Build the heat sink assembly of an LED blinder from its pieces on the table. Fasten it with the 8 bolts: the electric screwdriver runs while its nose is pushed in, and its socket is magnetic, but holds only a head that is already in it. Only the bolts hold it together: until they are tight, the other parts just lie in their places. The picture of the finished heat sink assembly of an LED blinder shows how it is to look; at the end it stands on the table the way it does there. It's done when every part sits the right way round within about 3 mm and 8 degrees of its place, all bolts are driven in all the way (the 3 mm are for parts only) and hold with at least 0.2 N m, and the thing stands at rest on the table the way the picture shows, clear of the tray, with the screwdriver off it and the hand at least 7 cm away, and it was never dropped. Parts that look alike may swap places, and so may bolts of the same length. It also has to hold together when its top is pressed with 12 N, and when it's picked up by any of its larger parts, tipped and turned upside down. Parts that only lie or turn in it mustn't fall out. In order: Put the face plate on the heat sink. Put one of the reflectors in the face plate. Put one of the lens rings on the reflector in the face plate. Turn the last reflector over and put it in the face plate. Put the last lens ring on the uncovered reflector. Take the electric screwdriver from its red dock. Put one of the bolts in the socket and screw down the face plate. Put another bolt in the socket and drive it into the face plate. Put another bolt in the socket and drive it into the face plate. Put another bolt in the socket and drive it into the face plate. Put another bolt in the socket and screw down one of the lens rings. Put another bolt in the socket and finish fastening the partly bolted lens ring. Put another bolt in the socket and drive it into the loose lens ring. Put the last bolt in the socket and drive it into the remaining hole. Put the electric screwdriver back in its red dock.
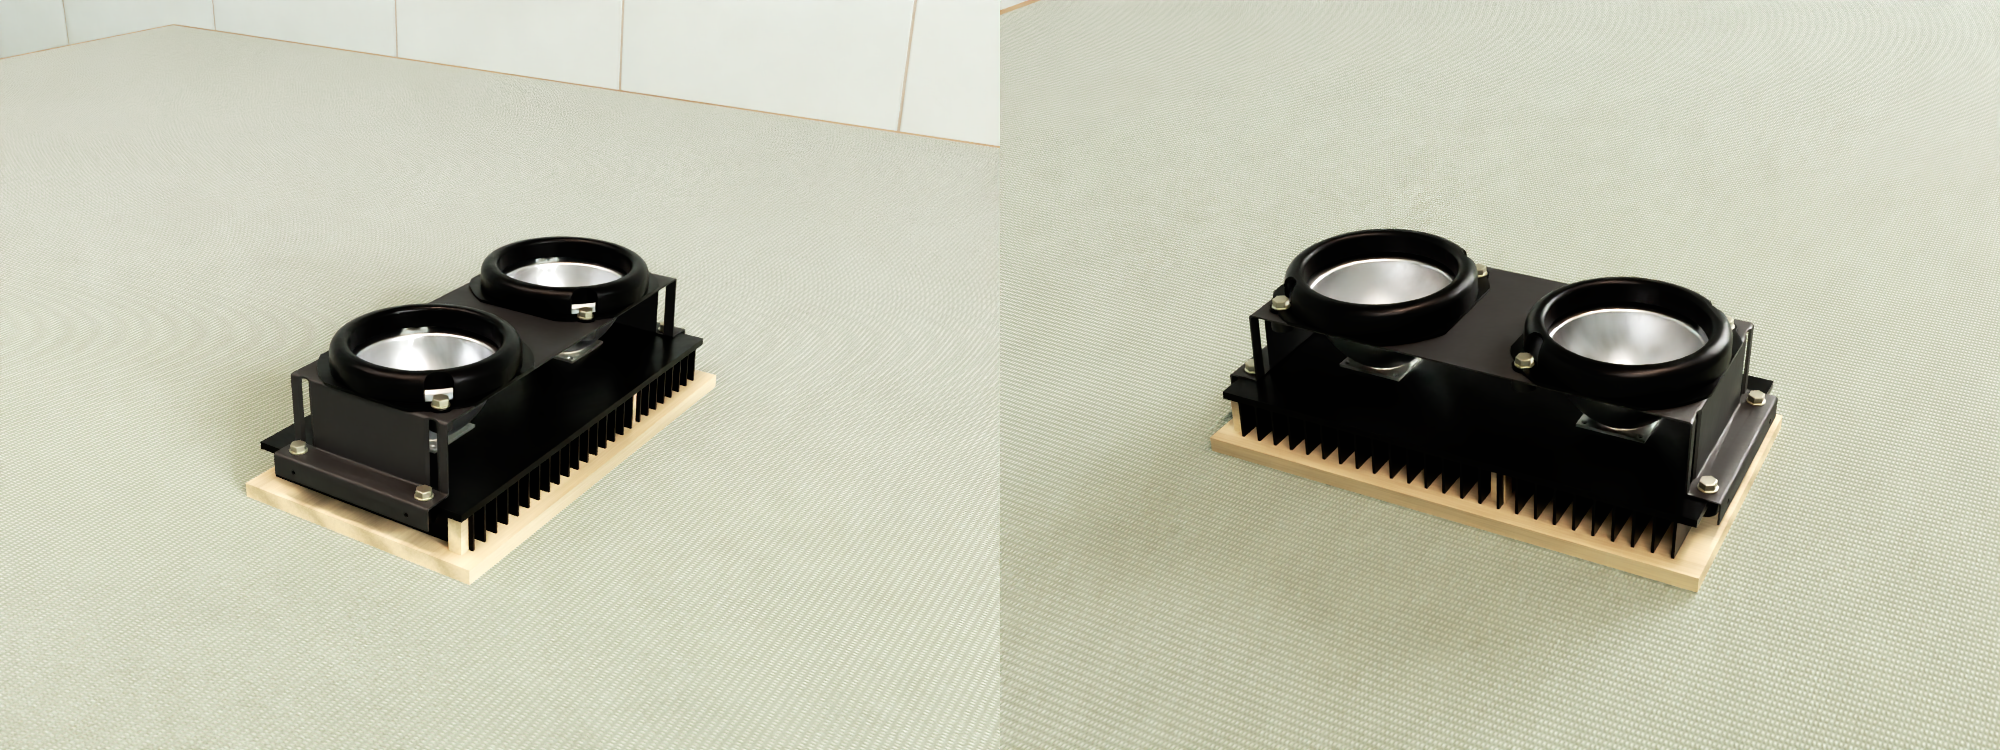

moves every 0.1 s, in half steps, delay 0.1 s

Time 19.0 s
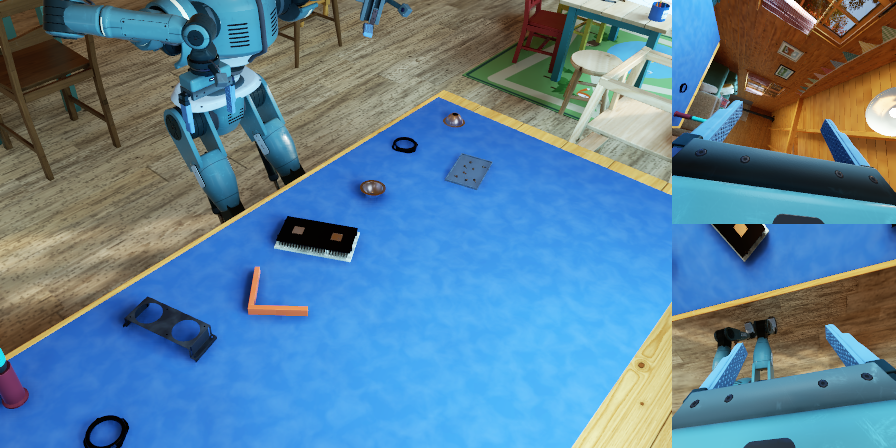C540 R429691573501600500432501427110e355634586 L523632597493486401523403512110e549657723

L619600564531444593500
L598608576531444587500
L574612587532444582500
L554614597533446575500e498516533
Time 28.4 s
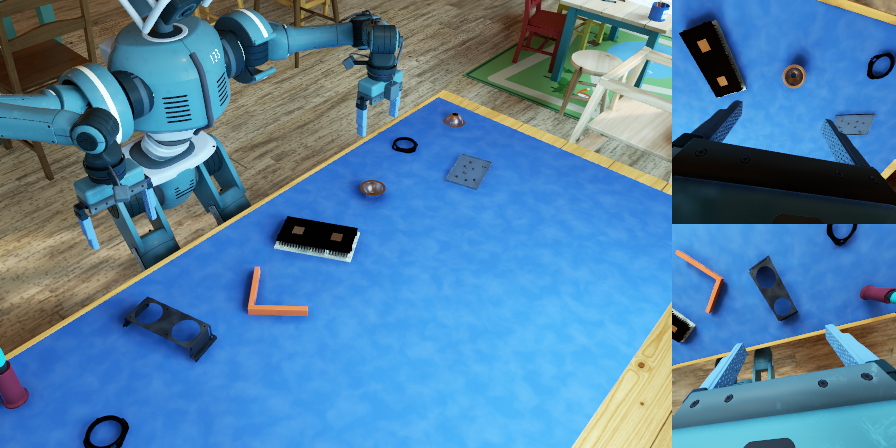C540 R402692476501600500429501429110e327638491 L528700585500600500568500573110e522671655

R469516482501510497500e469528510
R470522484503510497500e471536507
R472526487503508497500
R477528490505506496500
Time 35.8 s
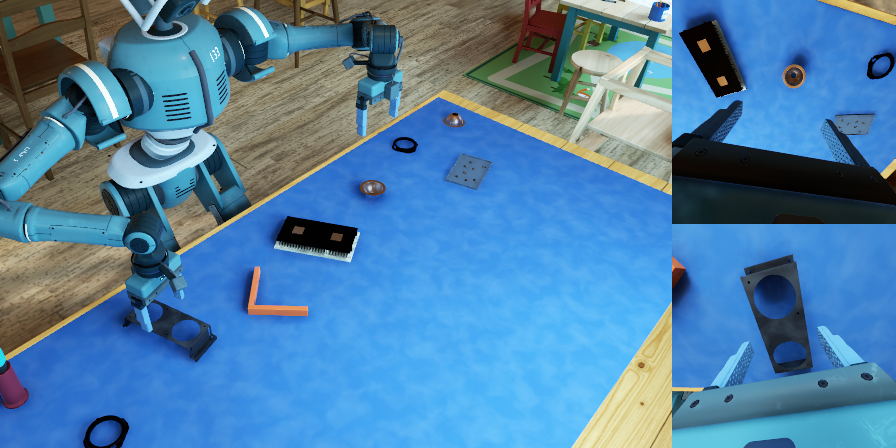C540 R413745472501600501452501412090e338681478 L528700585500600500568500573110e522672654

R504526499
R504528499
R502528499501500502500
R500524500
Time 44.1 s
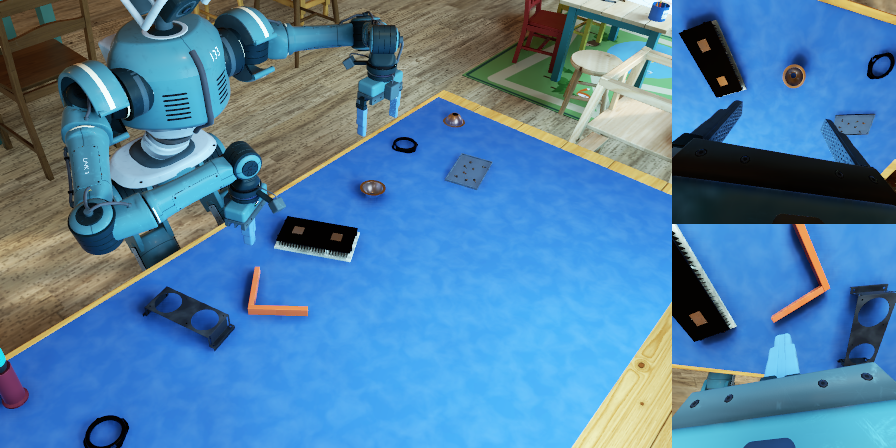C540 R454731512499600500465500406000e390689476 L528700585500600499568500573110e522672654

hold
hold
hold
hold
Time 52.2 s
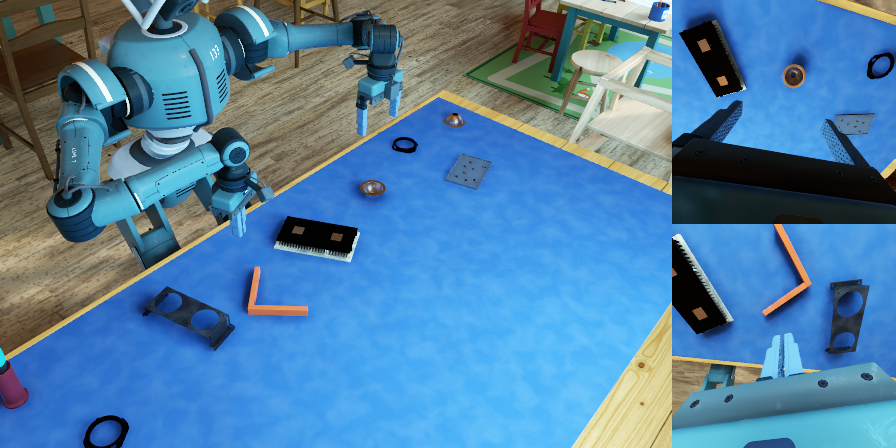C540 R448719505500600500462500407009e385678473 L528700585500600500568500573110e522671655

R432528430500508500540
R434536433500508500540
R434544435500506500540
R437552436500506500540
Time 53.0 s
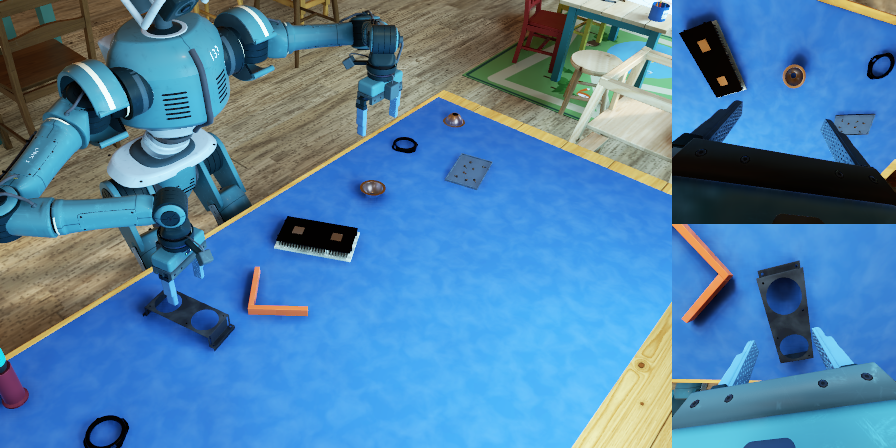C540 R423738480500600500453500412081e349680474 L528700585500600500568500573110e522671655

R494534496
R498520501
hold
hold
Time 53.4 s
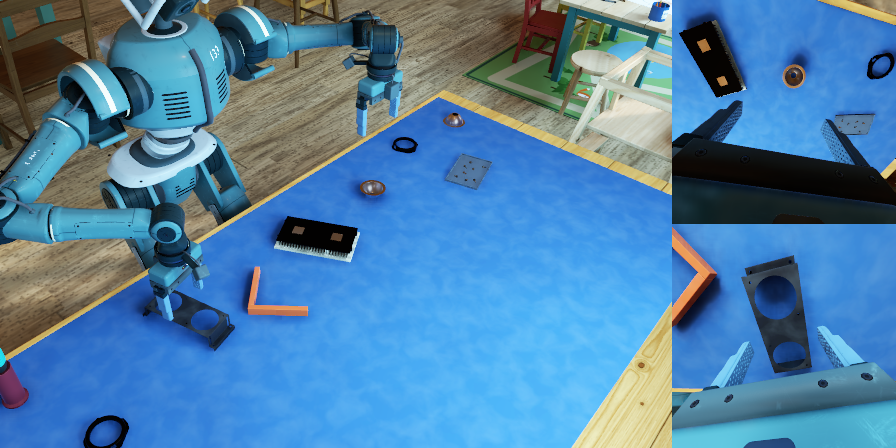C540 R422745479500600501453500412090e347682475 L528700585500600500568500573110e522671655

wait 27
R500502500
R502506499
R502512499
R502518499500502500500
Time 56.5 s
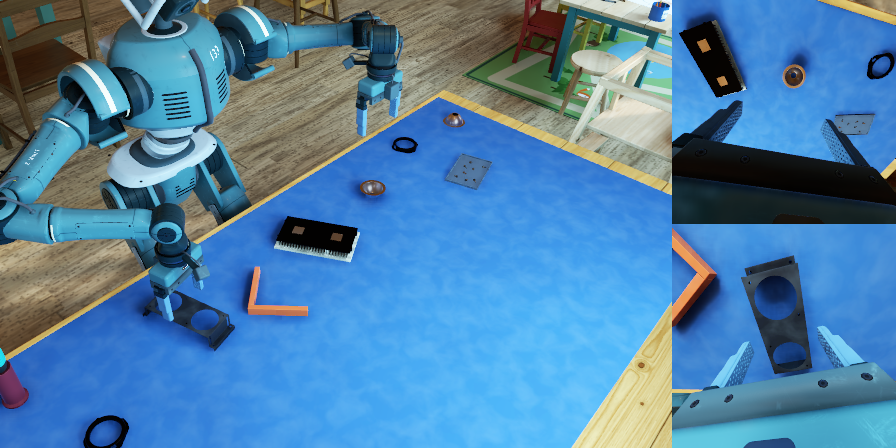C540 R422745479500600500453500412090e347682475 L528700585500600500568500573110e522671655

R503524501
R503528501
R500528500e504502499
R498524501
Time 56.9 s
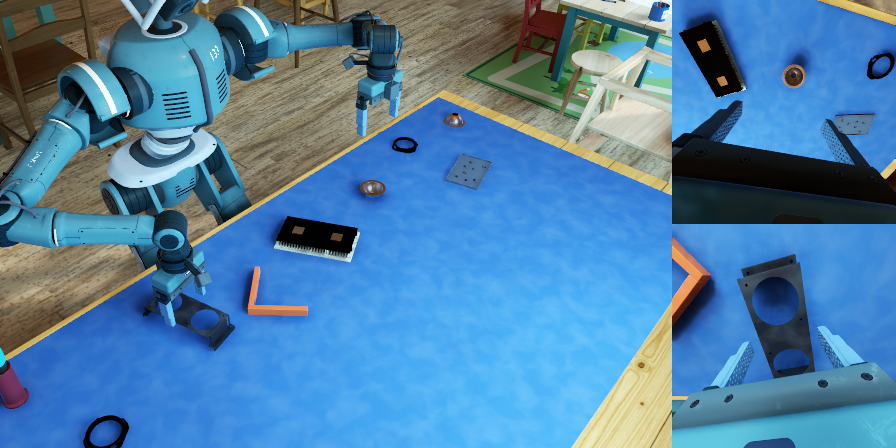C540 R422750479500600500452500412090e348684475 L528700585500600500568500573110e522671655

R500514500
R500506500
hold
hold
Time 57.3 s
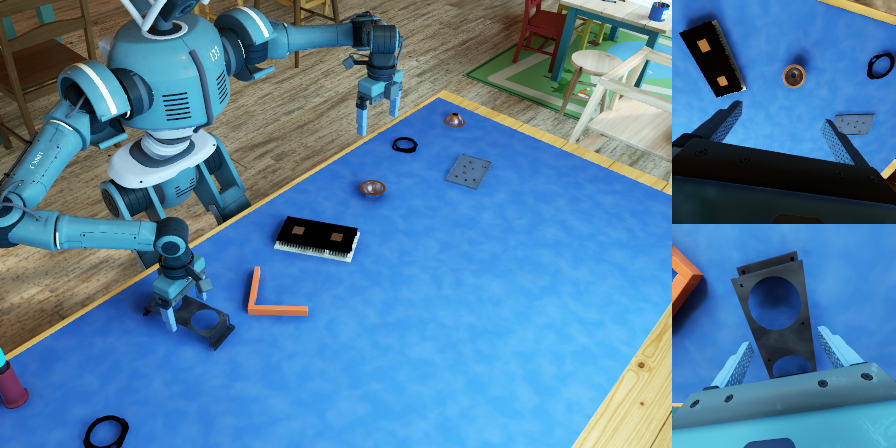C540 R422753479500600500452500412090e349684475 L528700585500600500568500573110e522671655

R500500500
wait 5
R500500500500500500460
R500500500500500500460
R500500500500500500460
R500500500500500500460
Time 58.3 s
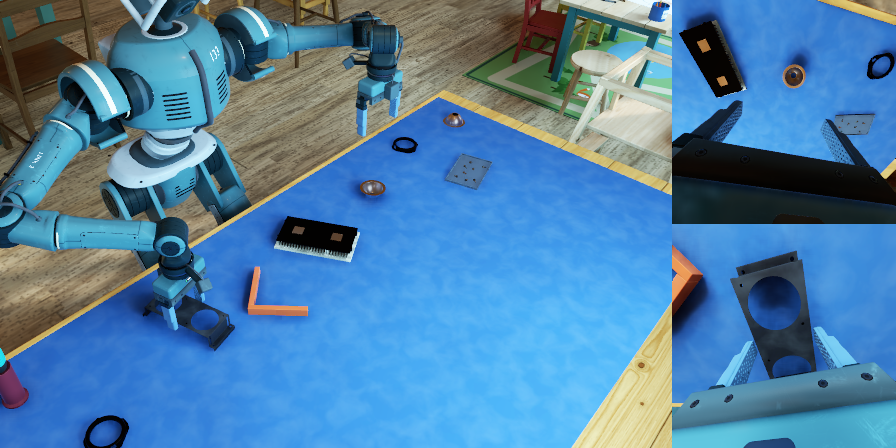C540 R422753479500600500452500412076e349684475 L528700585500600500568500573110e522671655

R500500500500500500460
R500500500500500500490
R500500500500500500490
R500500500500500500490
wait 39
R500498500
R500492500
R500476500
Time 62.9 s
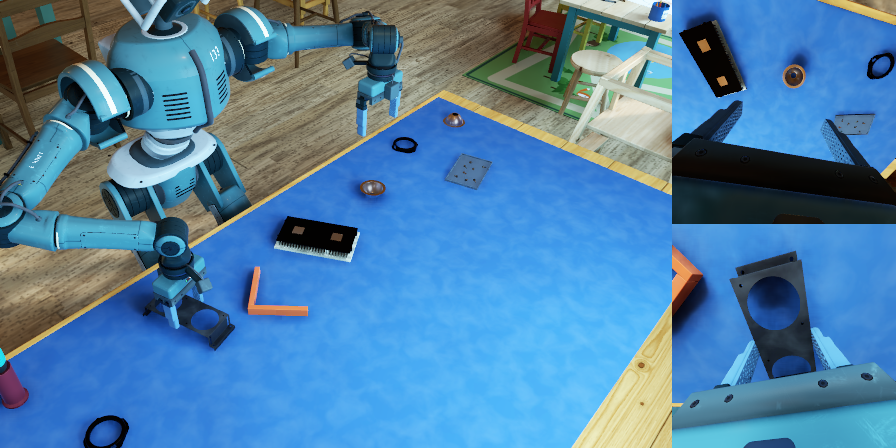C540 R422753479500600500452500412072e349684475 L528700585500600500568500573110e522671655

R500458500
R510442509
R528434528500498500500
R549438550500494500500
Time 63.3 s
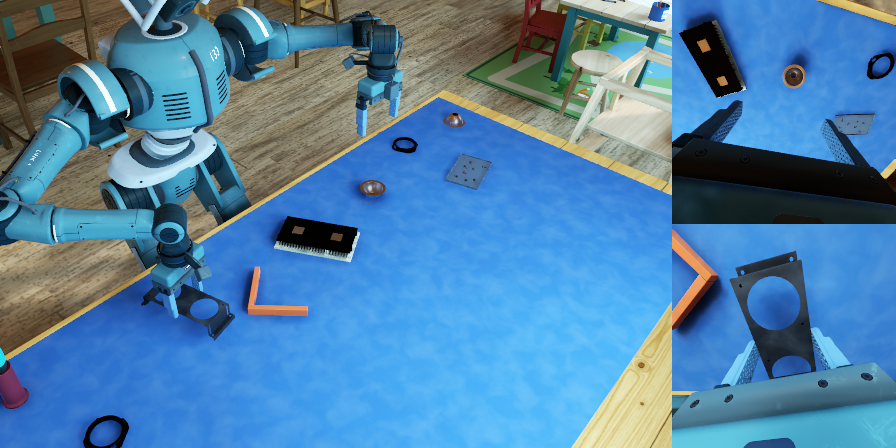C540 R423744481500600500452500412072e348682475 L528700585500600500568500573110e522671655

R565452563500492500500
R572466571500492500500
R576476574500492500500
R576480576500492500500
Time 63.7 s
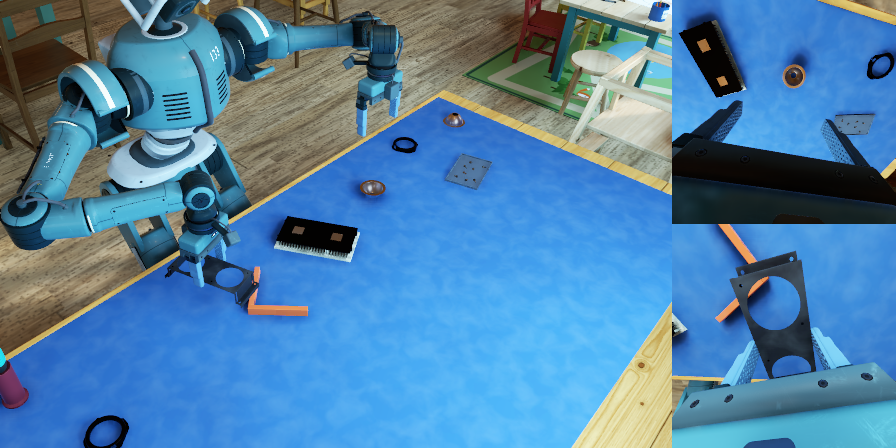C540 R437734494500600500457500410072e363682472 L528700585500600500568500573110e522671655

R576484576500492500500
R576488574500492500500e605500515
R577492573500490500500
R578494575502490499500
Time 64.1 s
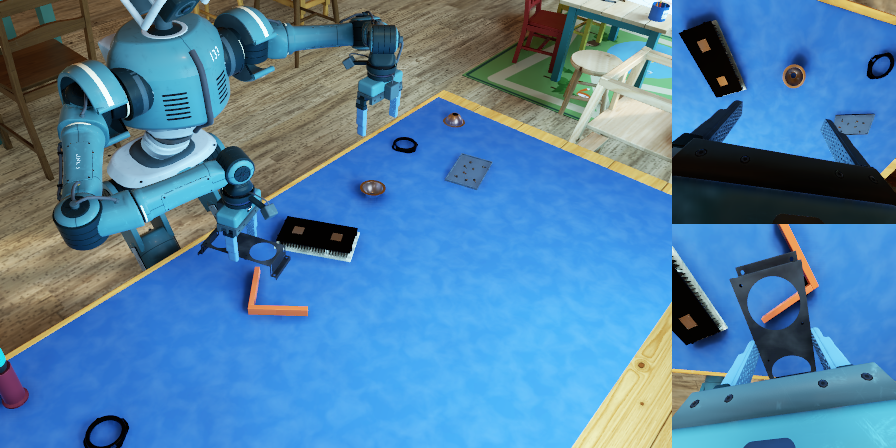C540 R451731508499600500461500408072e385684474 L528700585500600500568500573110e522671655

R577496578502492499500
R574498576499492498500
R576502574499492498500
R577508573499492498500
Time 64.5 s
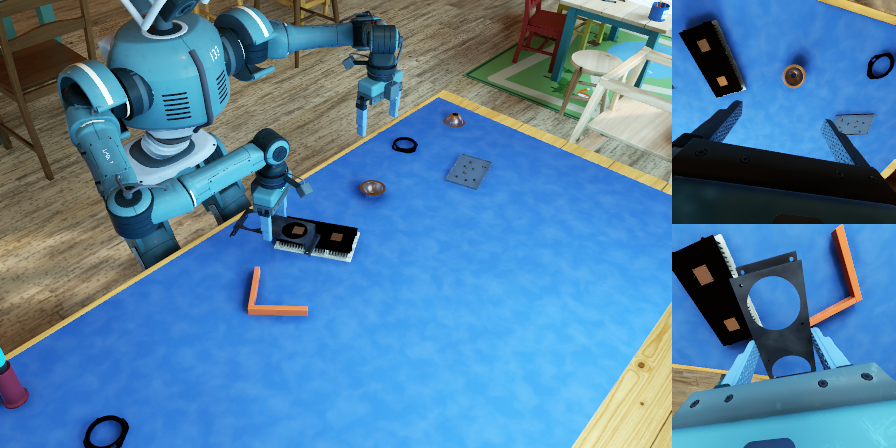C540 R469731525499600500468500405072e406684481 L528700585500600500568500573110e522671655

R576516576500492500500
R573524573500490500500
R568534564501492497500
R552542546501494497500
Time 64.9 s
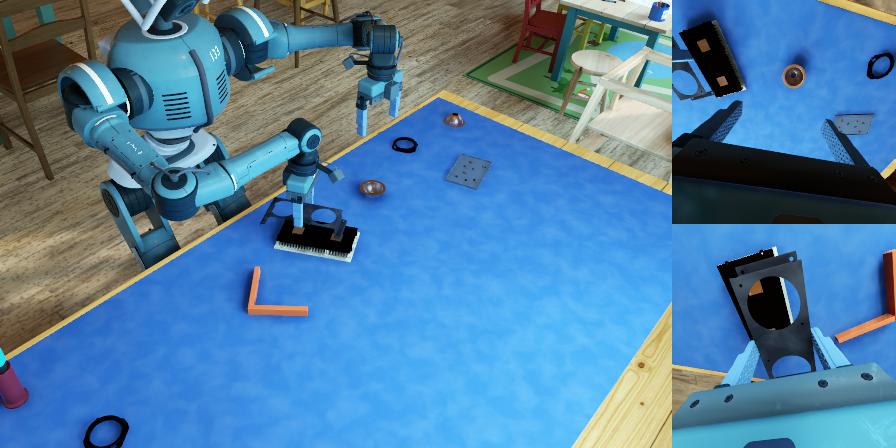C540 R483734539499600499473499404072e424684495 L528700585500600500568500573110e522671655

R530548527
R512542510
R503528503
R502514499
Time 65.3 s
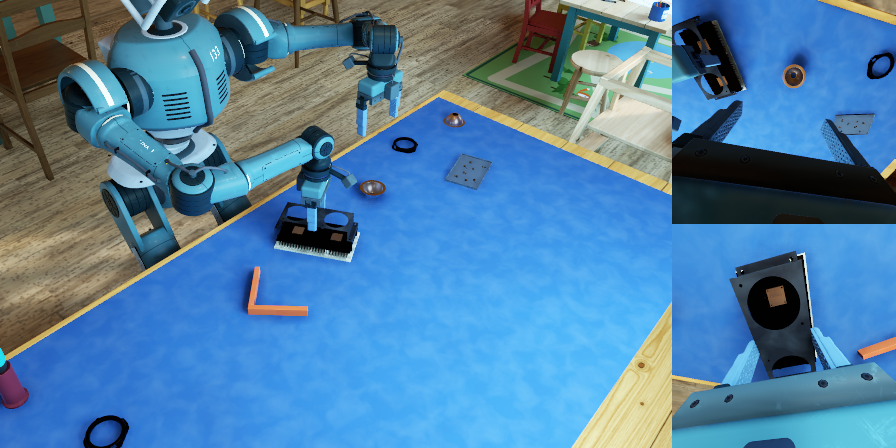C540 R491744546500600500476500403072e430688503 L528700585500600500568500573110e522671655

hold
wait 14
R500500500
R500504500
R502508499
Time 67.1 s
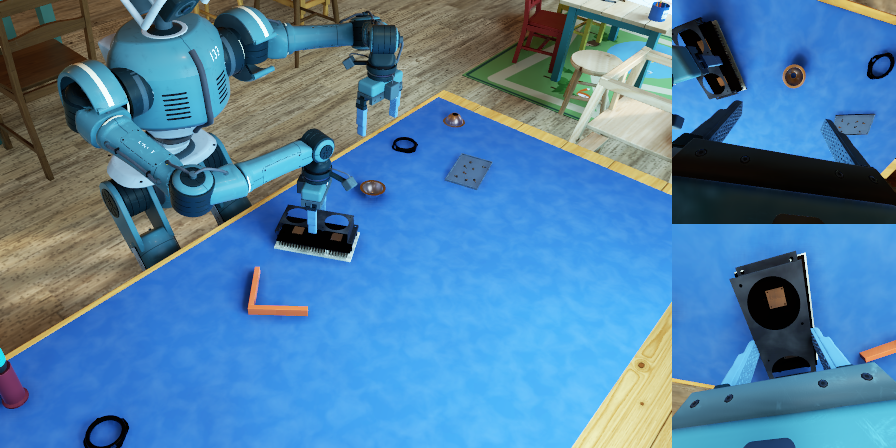C540 R491745546500600500476500403072e430689503 L528700585500600500568500573110e522671655

R502510499
R502508499
R500508500
R498508501
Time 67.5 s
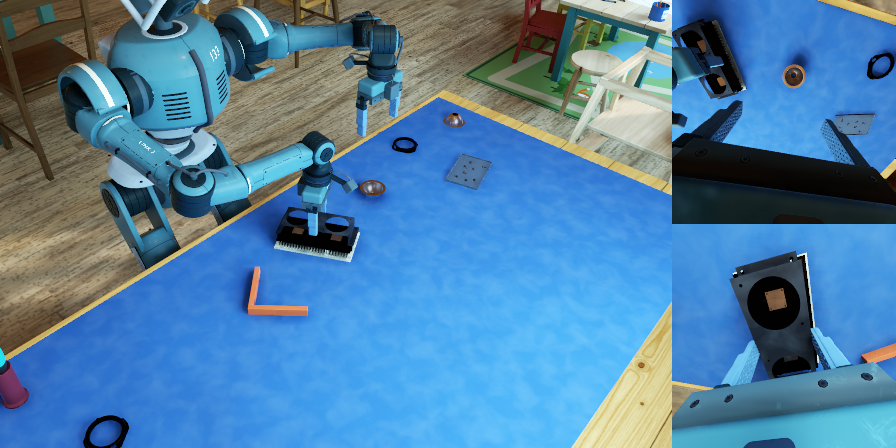C540 R491746546500600500476500403072e430689504 L528700585500600500568500573110e522671655

R498508501
R499508498
R501508497
R501506497
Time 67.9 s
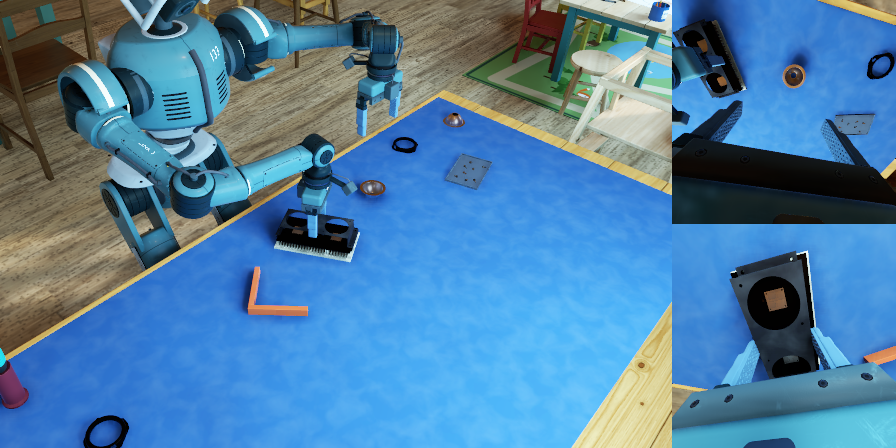C540 R491748546500600500476500403072e430690504 L528700585500600500568500573110e522671655

R500506500
R501506502
hold
R500500500
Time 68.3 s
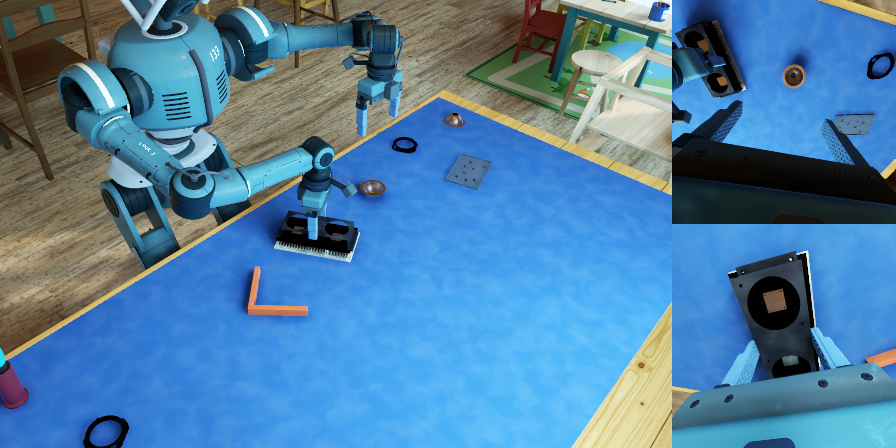C540 R491749546500600500476500403072e429691504 L528700585500600500568500573110e522671655

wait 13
R500500500500500500514
hold
hold
hold
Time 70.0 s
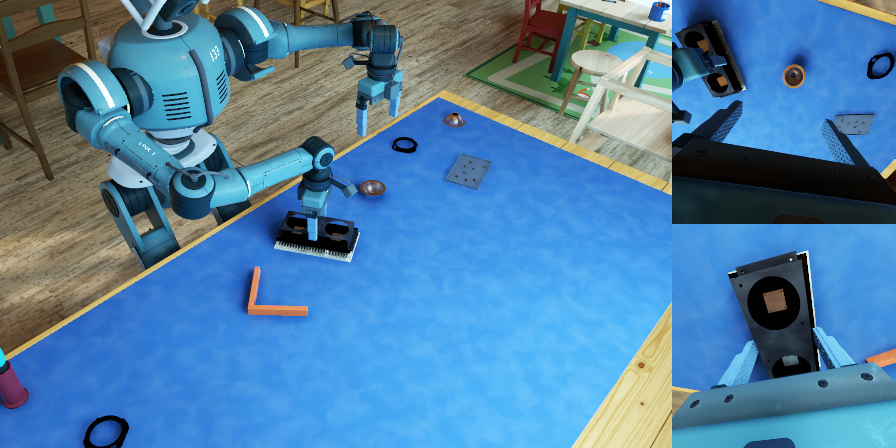C540 R491749546500600500476500403082e429691504 L528700585500600500568500573110e522671655

hold
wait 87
L500500500500500500460
R500496500 L501508502500500500460
R500490500 L501518504500500500460
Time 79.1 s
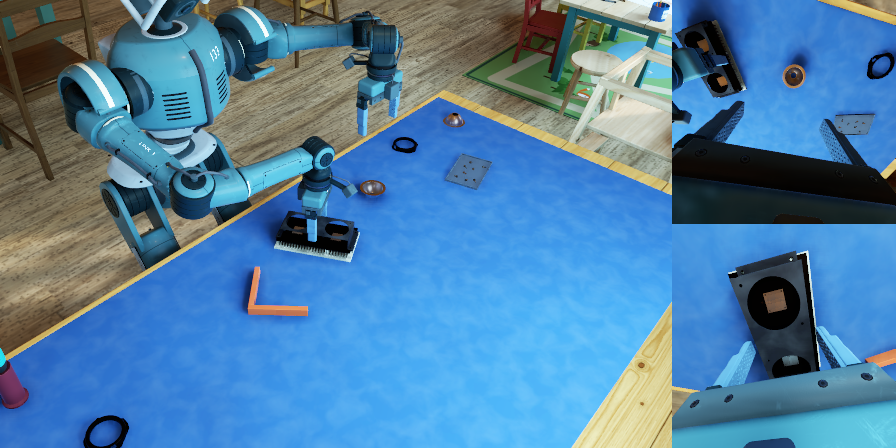C540 R491749546500600500476500403086e429691504 L528700585500600500568500573101e522671655

R499474498 L502538510500500500460
R497456497 L499558515500500500460
R486440486 L501576519500500500460
R470428473500502500500 L502588521500500500460
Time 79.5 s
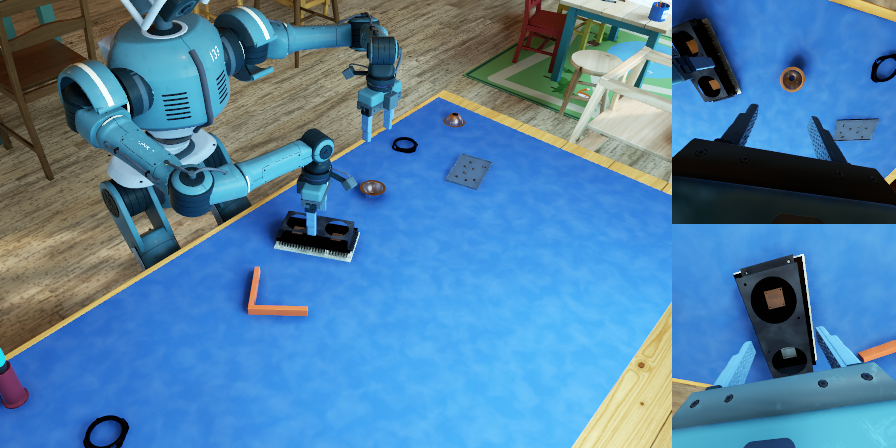C540 R491743545500600500476500403086e430688503 L528710587500600500568500573065e521673658

R454428453500504500500 L503596520500500500460
R445438440 L501598519500500500460
R437448432501504502500 L502598516
R434454429501504502500 L502592516
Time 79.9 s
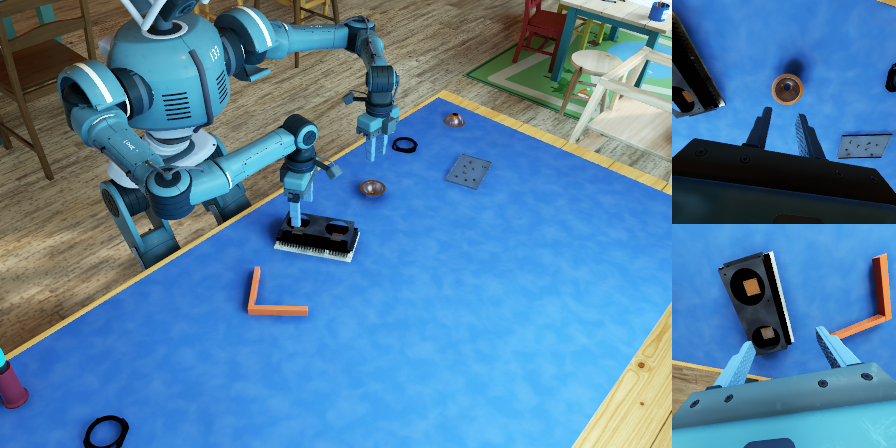C540 R481729535501600500474500403086e422682492 L528730591500600500568500573029e518678665

R433456427501504502500 L502578512
R431458428501504502500 L502560506
R431462428501506502500e419472452 L501538502
R430466424e413464457 L500522500e500500500
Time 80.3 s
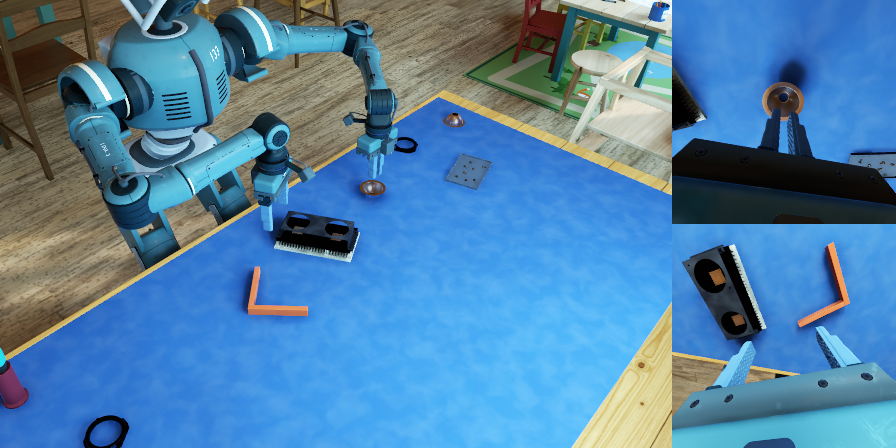C540 R467719520500600501471501404086e407677481 L529745593500600500568500573012e516681667

R429468422500504500500 L500510500
R426468424500504500500
R426472426499506503500
R433470425
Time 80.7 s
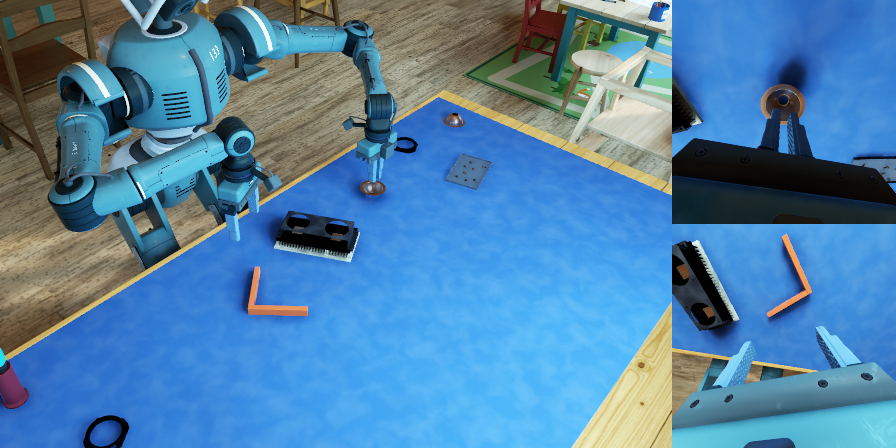C540 R451713504501600501468501405086e387672472 L529747593500600500568500573012e516681666

R434470423500504500500
R431470421500504500500
R429470422500506500500
R430472424
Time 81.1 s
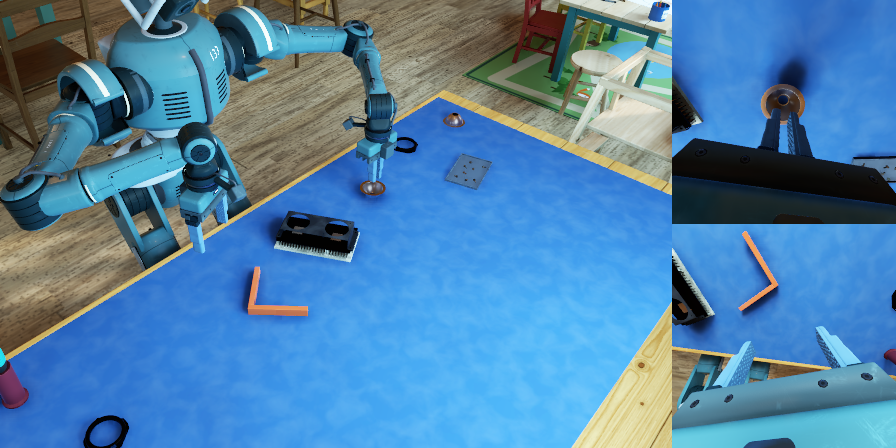C540 R437706488501600500465501406086e368669470 L529747593500600500568500573012e516681666

R435474431501504502500
R440478439499504503500
R455482455498504501500
R471488470
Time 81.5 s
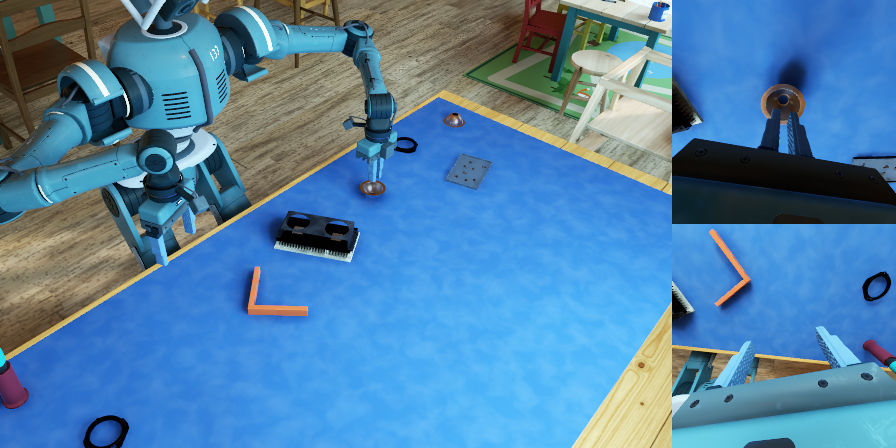C540 R424701474500600501462501408086e353668472 L529747593500600500568500573012e516681666

R487494483
L500500500
R499500498
hold
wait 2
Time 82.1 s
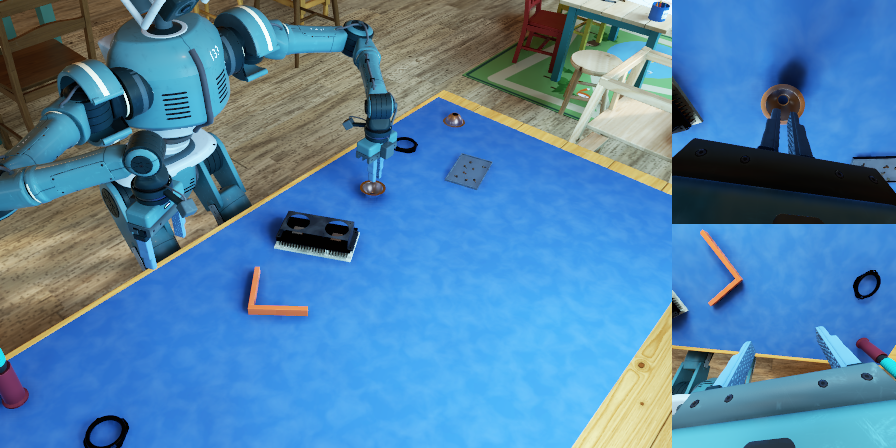C540 R421700471500600500461500408086e349668473 L529747593500600500568500573012e516681666

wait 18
L500502500
L498506501
L497512499
L497522499
L498528501
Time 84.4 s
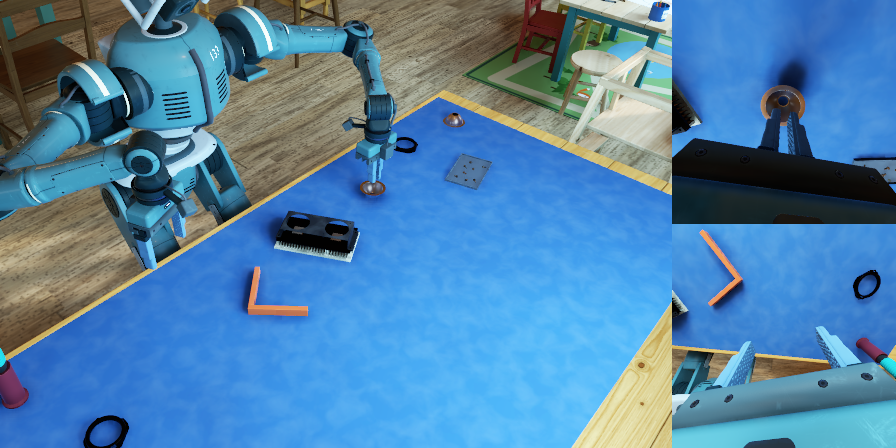C540 R421700471500600500461500408086e349668473 L529748593500600500568500573012e516682666

L496532501
L498528501
L500520500
L500512500
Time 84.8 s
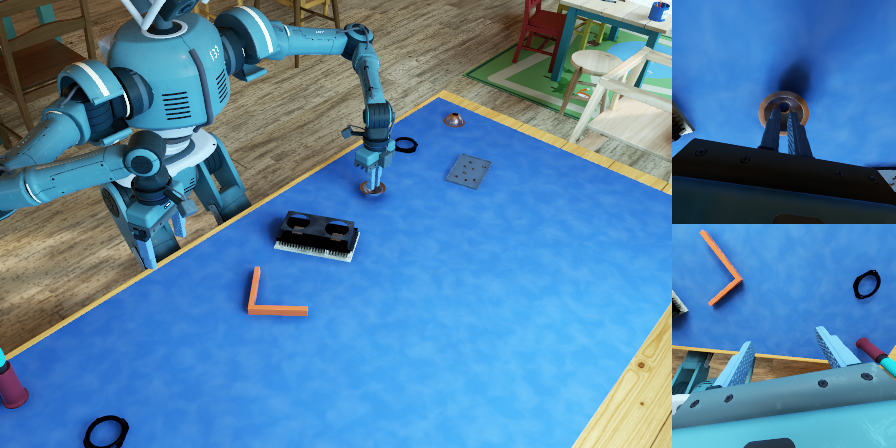C540 R421700471500600500461500408086e349668473 L528754593500600500568500573012e516684666

L500506500
hold
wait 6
L500500500500498500518
hold
